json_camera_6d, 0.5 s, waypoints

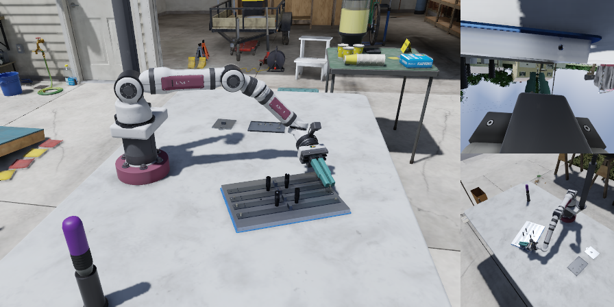R 279 80 1018, 23 68 -70, 97 -13 19, 6. Camera 1355, -3 -89 -46
{"arm": {"position": [0.279, 0.080, 1.018], "rotation": [-0.035, 0.723, 0.690, 0.974, -0.131, 0.187], "gripper": 0.006}}

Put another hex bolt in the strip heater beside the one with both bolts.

{"arm": {"position": [0.279, 0.085, 1.020], "rotation": [-0.028, 0.722, 0.691, 0.973, -0.139, 0.185], "gripper": 0.000}}
